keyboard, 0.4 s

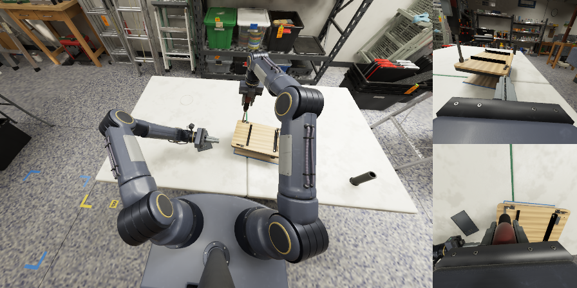R 166 546 594, -1 100 0, 100 1 -10, 35. L 5 680 442, 99 11 -10, -10 0 -99, 2. Base. Camera 797, 0 85 52, 100 0 0

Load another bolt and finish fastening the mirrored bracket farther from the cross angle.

R> f2 s1 x34 L> x2
